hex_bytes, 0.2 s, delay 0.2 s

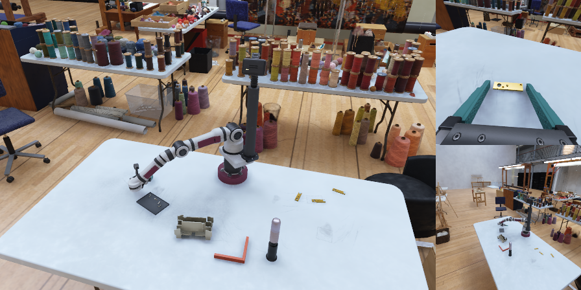R -421 1157 1435, -5 50 87, 100 0 6, 80. Camera 1174, 0 55 84, 100 0 0

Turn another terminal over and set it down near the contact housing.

8057FF7FC800800800423
